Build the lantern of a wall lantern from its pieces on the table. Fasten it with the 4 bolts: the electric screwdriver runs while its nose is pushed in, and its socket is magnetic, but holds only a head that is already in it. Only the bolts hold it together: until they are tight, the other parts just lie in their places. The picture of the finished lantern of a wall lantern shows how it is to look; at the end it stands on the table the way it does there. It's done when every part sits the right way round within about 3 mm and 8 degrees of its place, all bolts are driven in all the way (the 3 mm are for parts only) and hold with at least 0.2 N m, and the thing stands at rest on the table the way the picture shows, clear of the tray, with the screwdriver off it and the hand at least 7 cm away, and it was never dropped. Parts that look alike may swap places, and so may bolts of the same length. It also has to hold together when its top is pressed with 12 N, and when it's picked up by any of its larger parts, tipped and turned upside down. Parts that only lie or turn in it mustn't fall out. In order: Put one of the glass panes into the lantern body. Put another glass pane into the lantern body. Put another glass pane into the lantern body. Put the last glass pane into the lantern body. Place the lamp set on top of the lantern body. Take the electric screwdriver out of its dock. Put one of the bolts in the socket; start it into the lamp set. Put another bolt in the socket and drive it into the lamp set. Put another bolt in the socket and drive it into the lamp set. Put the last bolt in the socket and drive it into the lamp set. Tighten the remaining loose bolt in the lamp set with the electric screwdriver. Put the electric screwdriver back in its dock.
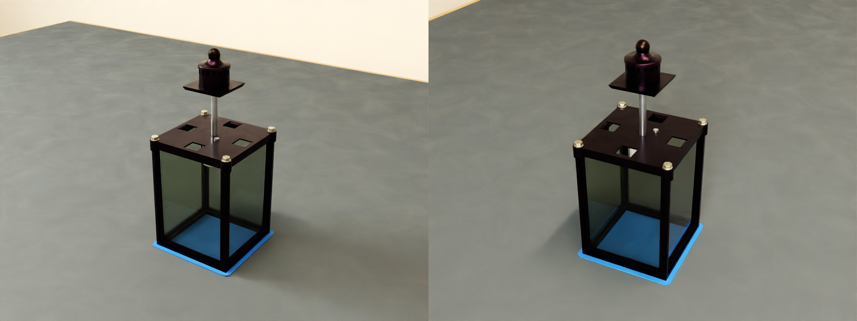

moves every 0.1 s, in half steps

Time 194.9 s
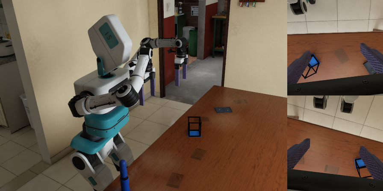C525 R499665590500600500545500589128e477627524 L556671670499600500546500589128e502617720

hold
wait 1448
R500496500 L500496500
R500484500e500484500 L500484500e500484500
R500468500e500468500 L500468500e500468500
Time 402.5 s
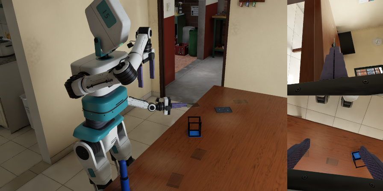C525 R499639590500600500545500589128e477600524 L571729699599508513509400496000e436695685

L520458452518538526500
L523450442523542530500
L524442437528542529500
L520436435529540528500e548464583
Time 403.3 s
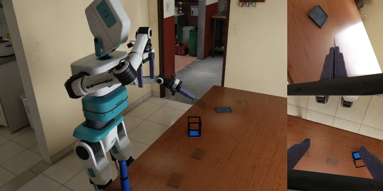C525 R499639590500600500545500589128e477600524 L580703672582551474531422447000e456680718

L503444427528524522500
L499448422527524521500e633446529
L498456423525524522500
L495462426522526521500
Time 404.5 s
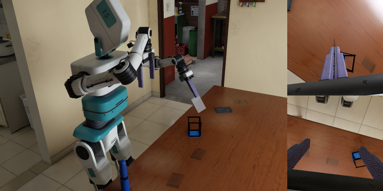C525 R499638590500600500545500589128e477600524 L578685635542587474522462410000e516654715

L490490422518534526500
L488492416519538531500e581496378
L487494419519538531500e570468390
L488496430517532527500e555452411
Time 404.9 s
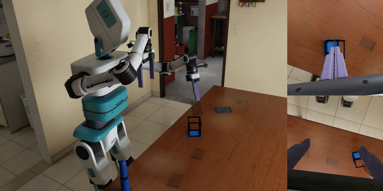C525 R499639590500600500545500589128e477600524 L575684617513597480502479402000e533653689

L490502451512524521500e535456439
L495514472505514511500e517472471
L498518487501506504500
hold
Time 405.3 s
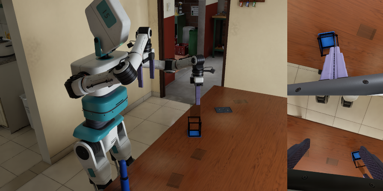C525 R499638590500600500545500589128e477600524 L574686610500599485491485401000e538647681

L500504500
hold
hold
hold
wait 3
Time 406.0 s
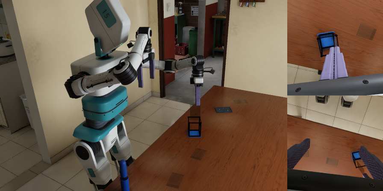C525 R499639590500600500545500589128e477600524 L574686610500599485491485402000e538647681

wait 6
L500502500
L500506500
L501510502
L503510500
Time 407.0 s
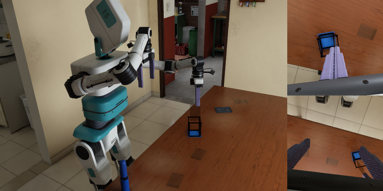C525 R499639590500600500545500589128e477600524 L574688610500599485491485402000e538648681

L502508499
L500508500498500501500
L501508502
L501508502
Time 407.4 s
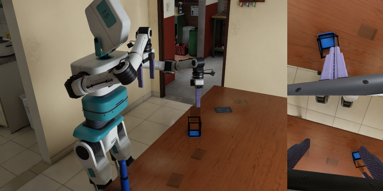C525 R499639590500600500545500589128e477600524 L574690610500599484491484402000e537648682

L501510502499500498500
L501510502
L500510500
L500510500498500501500
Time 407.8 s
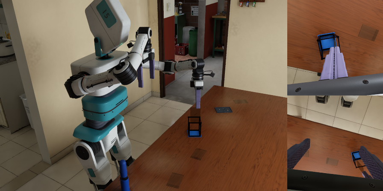C525 R499638590500600500545500589128e477600524 L574692610501599483491483402000e537649683

L498510501
L498510501497500500500
L500510500
L501510502e499498508
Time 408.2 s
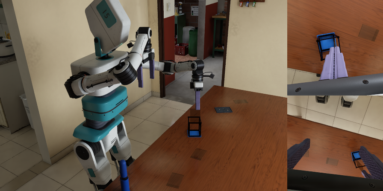C525 R499639590500600500545500589128e477600524 L574694610500598482491482402000e536651684

L501510502498500501500
L500510500
L498512501497500500500
L500512500
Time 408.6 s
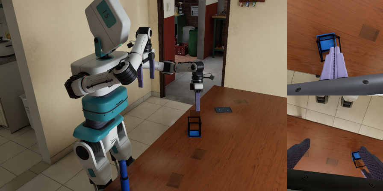C525 R499638590500600500545500589128e477600524 L574697611501598480491480402000e536651685

L500510500498500501500
L498512501498500501500
L498512501
L501510502
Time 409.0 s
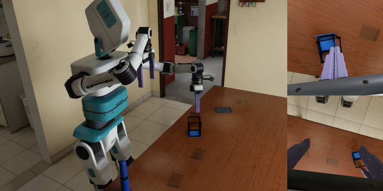C525 R499638590500600500545500589128e477600524 L574699611500598479491480403000e535652686

L503510500497500500500
L501510502
L500510503
L500512500498500501500
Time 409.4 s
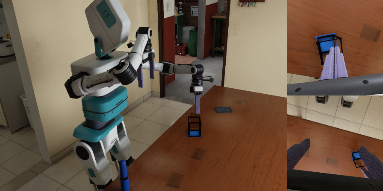C525 R499638590500600500545500589128e477600524 L574702611500598478491478403000e534653687

L500512500
L500510500
L500510503497500500500
L500510503
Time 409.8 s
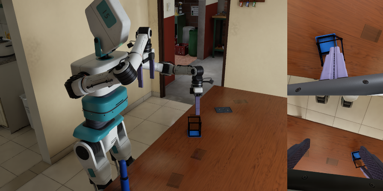C525 R499639590500600500545500589128e477600524 L574704611500597477491477403000e533654688

L500510503
L500510500
L500512500498500501500
L500512500
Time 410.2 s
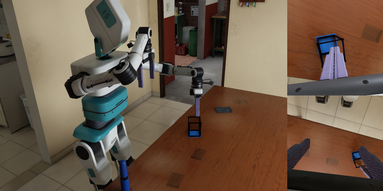C525 R499639590500600500545500589128e477600524 L574707611499597476492476403000e533655689

L501510502497500500500
L500510500
L498508501
L500510503498500501500
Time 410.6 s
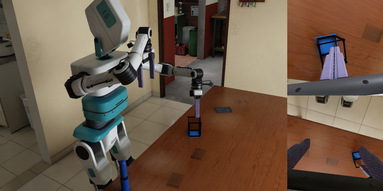C525 R499639590500600500545500589128e477600524 L574709612500597475491475404000e532656690

L501510502
L501510502497500500500
L500510500
L500510500
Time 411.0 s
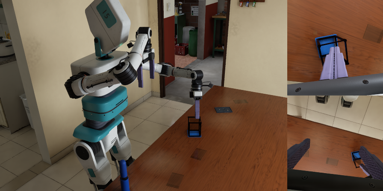C525 R499638590500600500545500589128e477600524 L574711612500596473491473404000e531657691

L500510497
L501512494
L501510494
L499508496
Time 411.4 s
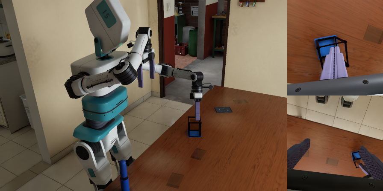C525 R499639590500600500545500589128e477600524 L575713611500596473491473404000e531658690

L499506498
L499504498
L499504498
hold
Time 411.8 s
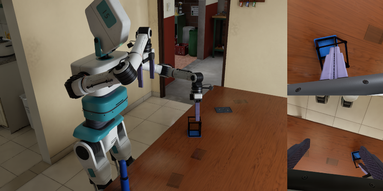C525 R499638590500600500545500589128e477600524 L574714611500596473491473404000e531658690

L500502500
L500504500
hold
L500506500
L500508500
hold
L500500500
hold
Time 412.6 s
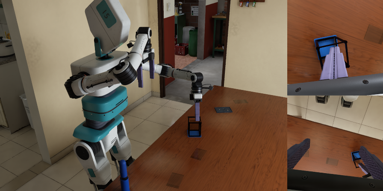C525 R499639590500600500545500589128e477600524 L574714611500596473491473404000e531658690

hold
hold
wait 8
L498502497
L497504495498498501500
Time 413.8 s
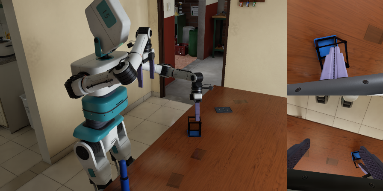C525 R499638590500600500545500589128e477600524 L574714610500596473492473404000e531658690

L498506497
L499508498
hold
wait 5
L498506501
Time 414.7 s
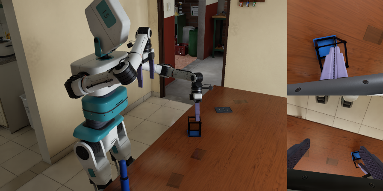C525 R499638590500600500545500589128e477600524 L574714610500596472492473404000e531658690

L500504503
L499504498
L498504494
L499506496
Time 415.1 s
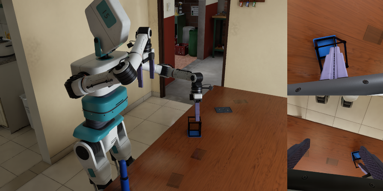C525 R499638590500600500545500589128e477600524 L574714610500596473492473404000e531658690

L500508497
hold
hold
L499502498500500500500
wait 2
L500502500500500500514
L500502500500500500507
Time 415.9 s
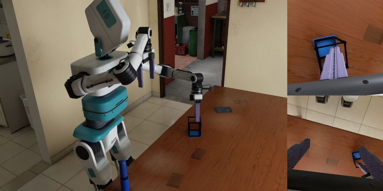C525 R499638590500600500545500589128e477600524 L574715610499596473492473404000e531659689

hold
hold
hold
hold
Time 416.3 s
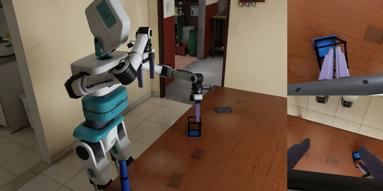C525 R499639590500600500545500589128e477600524 L574715610499596473492473404004e531659689

L500500500497500500509
L500500500487500502500
L500500500478500503519
L502498499475500503500
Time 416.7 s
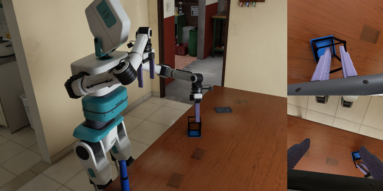C525 R499638590500600500545500589128e477600524 L574715610498593462492462408023e529660693

L501496494478500500512
L500496493488500501500
L499494491496500501500
L499494488
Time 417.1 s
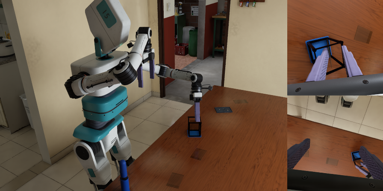C525 R499638590500600500545500589128e477600524 L574714608497589455493455411035e527660696

L498494487
L499496481
L498498477
L497500475
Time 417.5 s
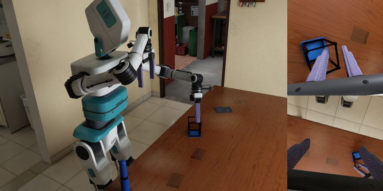C525 R499639590500600500545500589128e477600524 L574713604497589455493455411035e528661693

L497502478
L499500484
L499500488
L498500490
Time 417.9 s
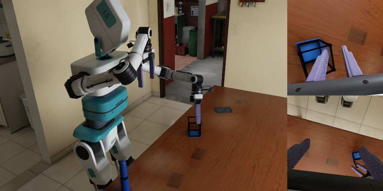C525 R499638590500600500545500589128e477600524 L573713601497589455493455411035e529662690

L498502490
L498502490
L499502496
L499502498
L500502503
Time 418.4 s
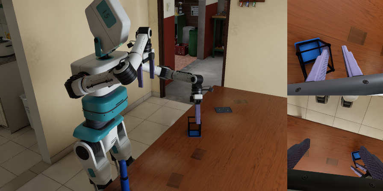C525 R499639590500600500545500589128e477600524 L573713600497589455493455411035e529662689

L501502504
L503500508
L502500510
L500500510
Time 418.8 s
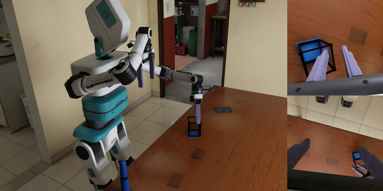C525 R499639590500600500545500589128e477600524 L573713601497589455493455411035e529662691

hold
hold
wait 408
R502504496500500500462 L501496502
R507514485e490494485 L501486509503500500500
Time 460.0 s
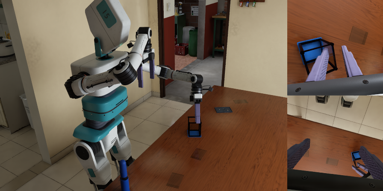C525 R499639590500600500545500589128e477600524 L573713602497589455493455411035e529661691

R512526475e481488472 L503472515509500499500
R515536463499498498500e474488462 L502456513519500496500
R521546454e467488457 L498446518528500498540
R527554445e466492455 L487440534528498502540
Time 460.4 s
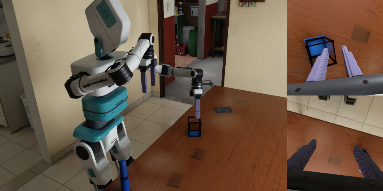C525 R503647582501600500544500590090e471598516 L573704606499594467492467406035e532656689

R530558438500498497500 L473436553523492508540
R531564437 L463440570516482513540
R534568437499498498500 L458446576513470515540
R531568437 L453450576516458513536
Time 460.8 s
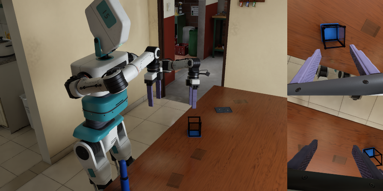C525 R510661568501600500543499590090e467605506 L566691619495598480508480402075e532650695

R527568435498498497500e480536465 L455456575522454507500e488458545
R527568435 L460464569524458500500e489446544
R529566436 L466474560522466497500e491452536
R532566434499498498500 L477484548518476497500
